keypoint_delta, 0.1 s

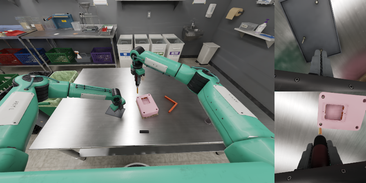R 2 451 549, 0 100 -1, 53 0 -85, 30. L -143 669 428, 1 100 6, 70 -5 72, 2. Base. Camera 707, 0 72 70, 100 0 0

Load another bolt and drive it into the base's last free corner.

R500499500511500482489500516 L507494475509488545511493557 B500500500
